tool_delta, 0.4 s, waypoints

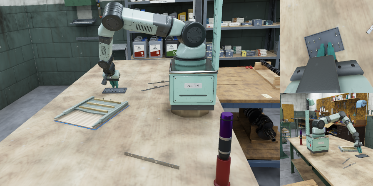R -178 478 1526, 12 83 55, 98 0 -21, 12. Camera 1284, -2 33 94, 100 5 0

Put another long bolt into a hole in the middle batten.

R495500505501514500500
